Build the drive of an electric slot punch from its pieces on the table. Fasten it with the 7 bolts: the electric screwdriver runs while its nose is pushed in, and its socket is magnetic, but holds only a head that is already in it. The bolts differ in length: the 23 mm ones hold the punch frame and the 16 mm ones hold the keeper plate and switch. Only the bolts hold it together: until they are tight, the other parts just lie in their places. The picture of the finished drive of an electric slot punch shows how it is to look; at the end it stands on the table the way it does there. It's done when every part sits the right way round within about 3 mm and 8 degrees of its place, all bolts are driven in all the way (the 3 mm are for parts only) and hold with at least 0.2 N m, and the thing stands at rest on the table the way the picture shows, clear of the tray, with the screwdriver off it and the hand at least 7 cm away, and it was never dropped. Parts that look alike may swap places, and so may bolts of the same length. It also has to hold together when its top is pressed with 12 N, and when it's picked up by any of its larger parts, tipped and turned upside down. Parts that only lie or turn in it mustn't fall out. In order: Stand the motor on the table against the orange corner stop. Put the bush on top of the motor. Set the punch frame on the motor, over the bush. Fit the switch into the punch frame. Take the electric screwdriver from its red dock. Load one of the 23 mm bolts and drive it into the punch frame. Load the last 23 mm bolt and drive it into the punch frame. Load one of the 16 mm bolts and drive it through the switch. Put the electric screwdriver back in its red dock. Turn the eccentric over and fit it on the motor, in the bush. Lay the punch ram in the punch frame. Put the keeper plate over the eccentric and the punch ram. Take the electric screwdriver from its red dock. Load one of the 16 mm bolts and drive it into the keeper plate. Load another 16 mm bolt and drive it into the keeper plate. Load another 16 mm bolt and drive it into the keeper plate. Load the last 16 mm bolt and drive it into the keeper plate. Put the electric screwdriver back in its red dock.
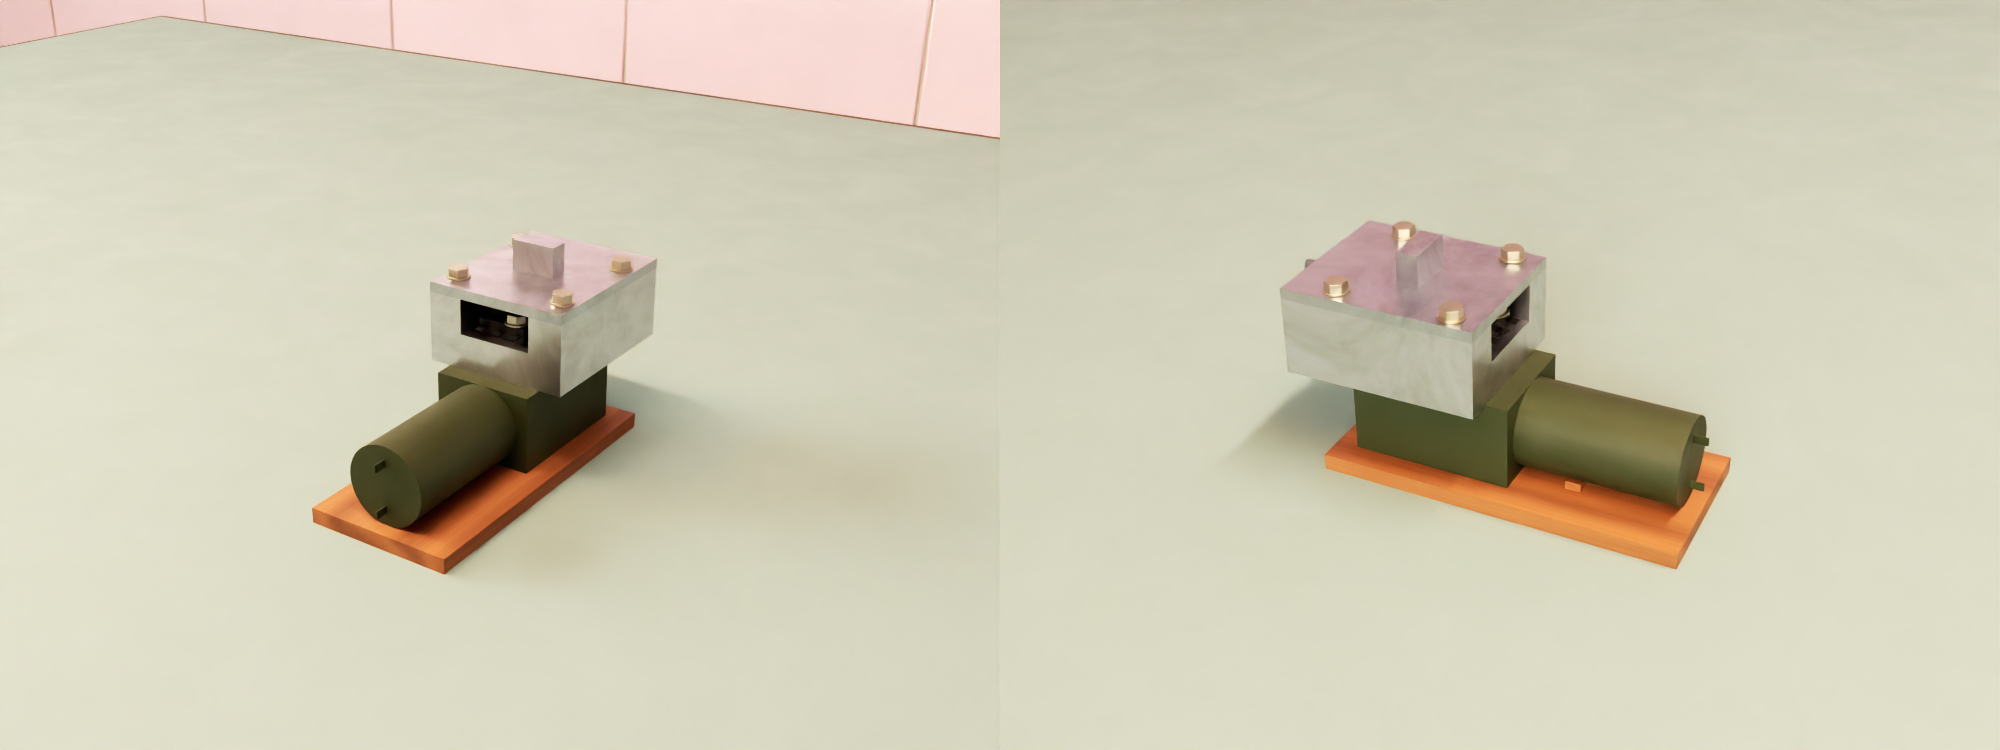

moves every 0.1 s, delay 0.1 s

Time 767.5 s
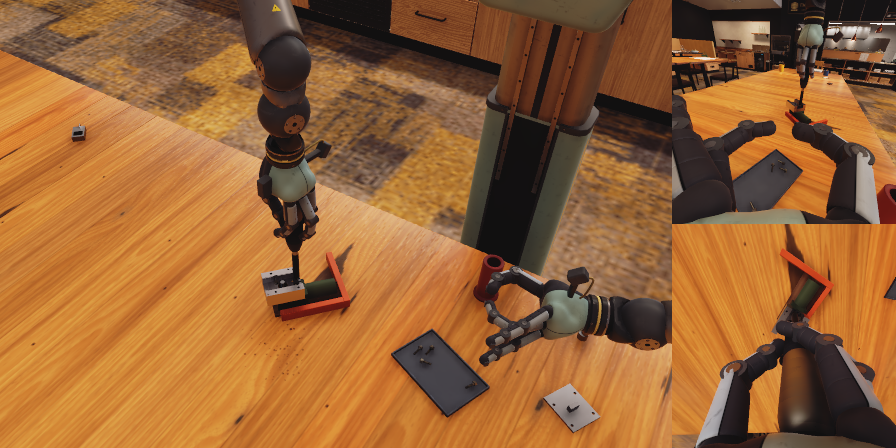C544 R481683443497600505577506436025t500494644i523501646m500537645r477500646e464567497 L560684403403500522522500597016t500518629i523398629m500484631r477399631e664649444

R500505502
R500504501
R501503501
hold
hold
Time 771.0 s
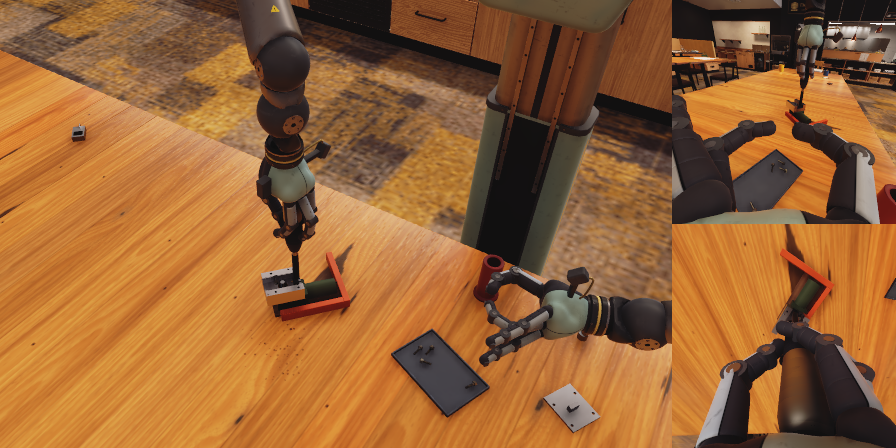C544 R481683443497600505577506436026t500494644i523501646m500537645r477500646e464567497 L560684403403500522522500597016t500518629i523398629m500484631r477399631e664649445

hold
hold
hold
hold
hold
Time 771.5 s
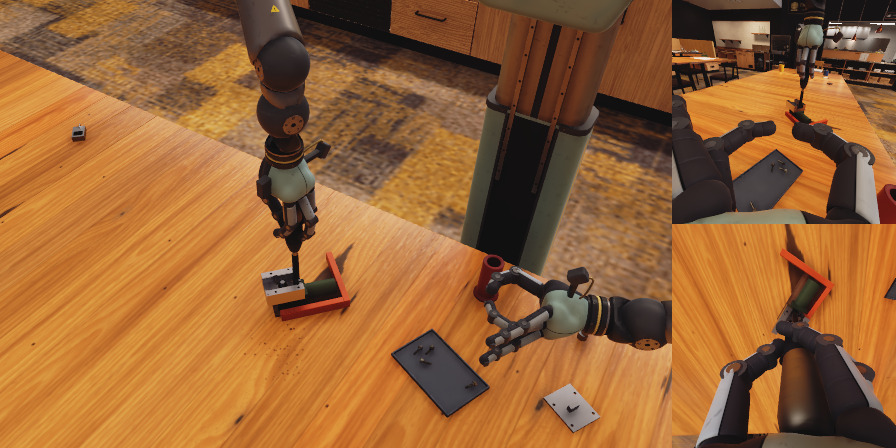C544 R481683443497600505577506436026t500494644i523501646m500537645r477500646e464567497 L560684403403500522522500597016t500518629i523398629m500484631r477399631e664649445

hold
hold
hold
hold
hold
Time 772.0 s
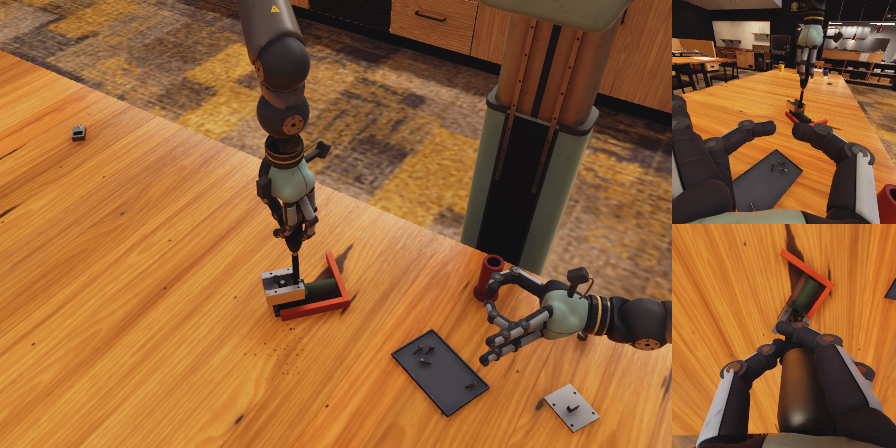C544 R481683443497600505577506436026t500494644i523501646m500537645r477500646e464567497 L560684403403500522522500597016t500518629i523398629m500484631r477399631e664649445

hold
hold
hold
hold
hold
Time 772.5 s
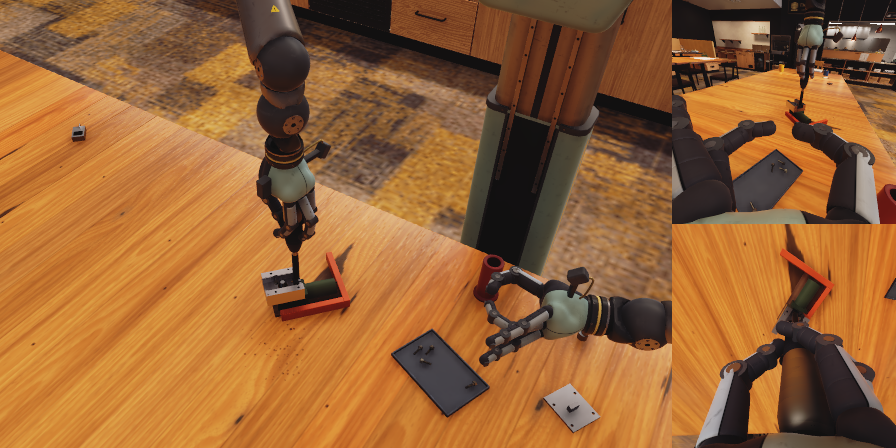C544 R481683443497600505577506436026t500494644i523501646m500537645r477500646e464567497 L560684403403500522522500597016t500518629i523398629m500484631r477399631e664649445

hold
hold
hold
hold
hold
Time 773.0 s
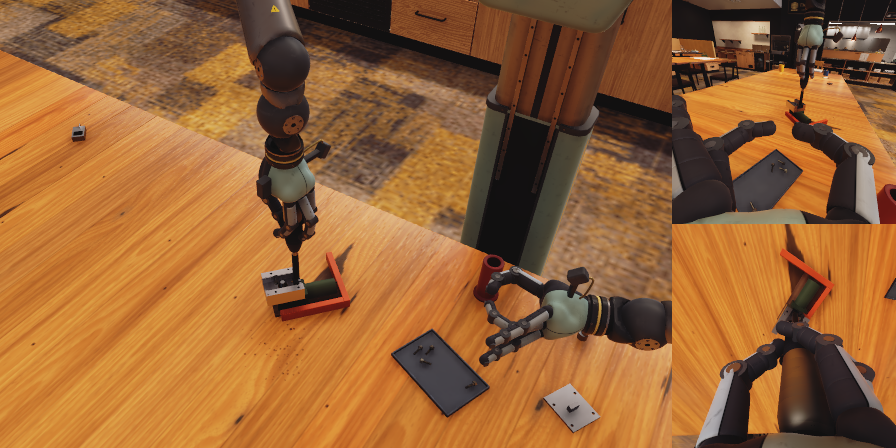C544 R481683443497600505577506436026t500494644i523501646m500537645r477500646e464567497 L560684403403500522522500597016t500518629i523398629m500484631r477399631e664649445

hold
hold
hold
hold
hold
hold
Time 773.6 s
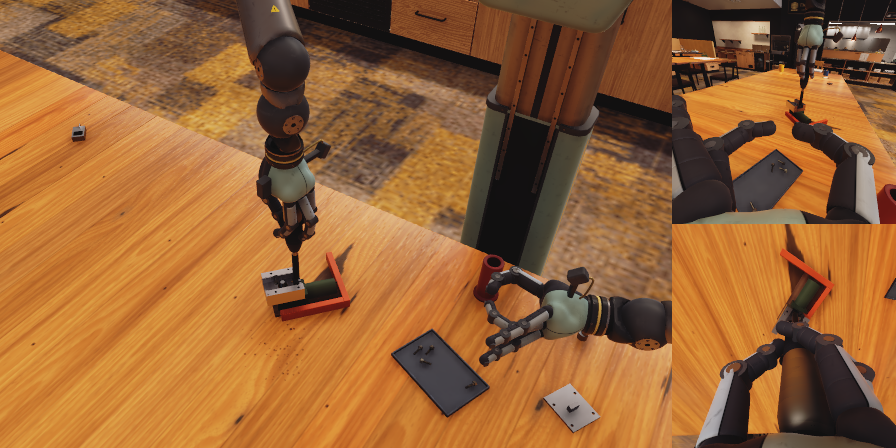C544 R481683443497600505577506436026t500494644i523501646m500537645r477500646e464567497 L560684403403500522522500597016t500518629i523398629m500484631r477399631e664649445

hold
hold
hold
hold
hold
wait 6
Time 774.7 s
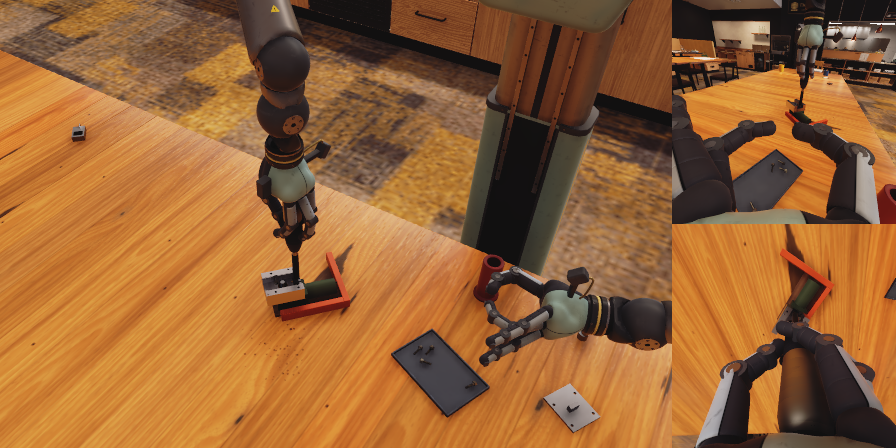C544 R481683443497600505577506436026t500494644i523501646m500537645r477500646e464567497 L560684403403500522522500597016t500518629i523398629m500484631r477399631e664649445

hold
hold
hold
hold
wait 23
R501499501
